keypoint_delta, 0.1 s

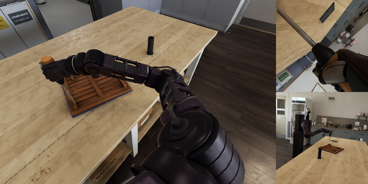R -327 315 380, -76 12 64, -61 19 -77, 0, tips 31 51 88, 16 29 67, 5 25 65, -7 21 62, -18 23 63. Base. Head -51 50. Camera 1299, 0 77 64, 100 0 0

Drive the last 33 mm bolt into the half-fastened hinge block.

R498500499500500500500500500t498510494i500507476m500514482r498513480l498512473 B500500500
